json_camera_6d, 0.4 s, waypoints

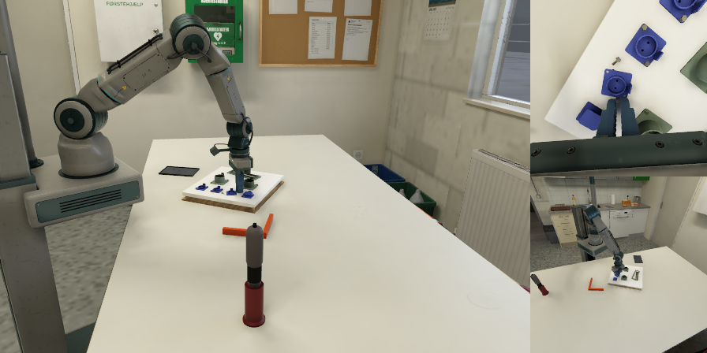R -90 43 1401, -2 94 34, -34 -33 88, 6. Base. Camera 569, 2 -94 -34
{"arm": {"position": [-0.090, 0.043, 1.401], "rotation": [-0.938, 0.102, -0.330, -0.345, -0.326, 0.880], "gripper": 0.006}, "base": [0.000, 0.000, 0.000]}

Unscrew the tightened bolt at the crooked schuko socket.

{"arm": {"position": [-0.093, 0.041, 1.404], "rotation": [-0.620, 0.254, -0.742, -0.784, -0.228, 0.577], "gripper": 0.006}, "base": [0.000, 0.000, 0.000]}
